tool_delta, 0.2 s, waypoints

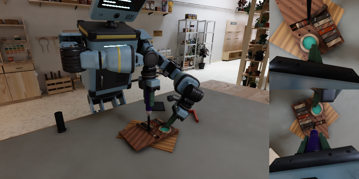R 59 288 668, 0 100 0, 49 0 -87, 34. L 163 428 693, -53 85 6, 12 0 99, 0. Base. Camera 472, -1 31 95, 100 3 0

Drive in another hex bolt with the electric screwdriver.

R500501500500500500486 L495502508499499499501 B500500500
